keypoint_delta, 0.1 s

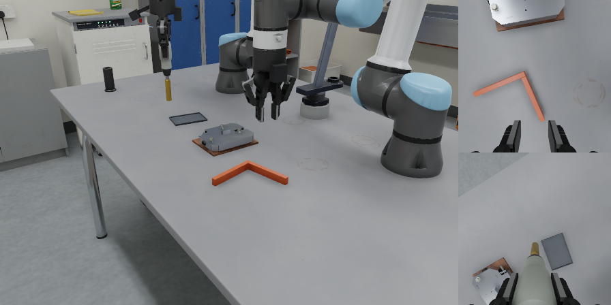R -190 241 1204, -1 100 2, -6 -2 100, 37. L 90 326 903, 0 100 0, 92 0 40, 31. Camera 498, 0 44 90, 100 1 0

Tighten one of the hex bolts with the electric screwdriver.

R529504461501500508502500488 L500500500504500502496500498
